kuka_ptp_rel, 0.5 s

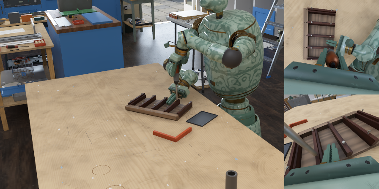R joints 60 6 -89 103 13 -88 -80, 498 125 783, 80 38 -46, 43 -90 -1, 3. L joints 107 51 -79 124 125 -99 44, 466 146 958, 16 -27 -95, -87 -50 0, 30. Torso joints 210. Base. Camera 1199 1855 1598, -28 -88 -38, -94 32 -6

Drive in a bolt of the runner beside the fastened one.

R: PTP_REL {A1 0.05, A2 -0.02, A3 0.02, A4 -0.09, A5 0.04, A6 0.08, A7 -0.03}
R: GRIP(6.5)
L: PTP_REL {A1 -1.16, A2 0.10, A3 -0.16, A4 -0.17, A5 -1.35, A6 0.62, A7 -0.71}
L: GRIP(19.9)
